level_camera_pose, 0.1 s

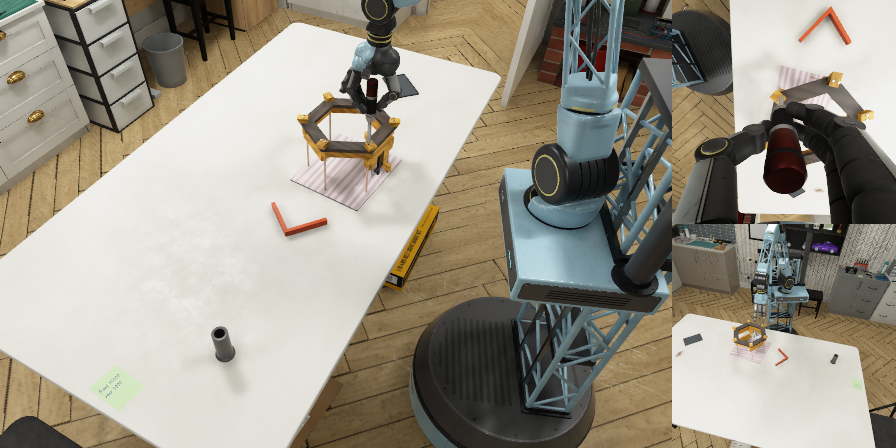R 97 814 1200, -4 100 2, -91 -5 40, 15, tips 0 -23 174, 30 11 175, 0 15 177, -30 95 176. Base. Camera 1154, 0 73 68, 100 0 0
R524703550496600502409495540015t500500500i500500500m500500500r500500500 B500500500

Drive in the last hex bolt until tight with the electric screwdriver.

R524704550496600502409496540001t500520491i500487494m500482493
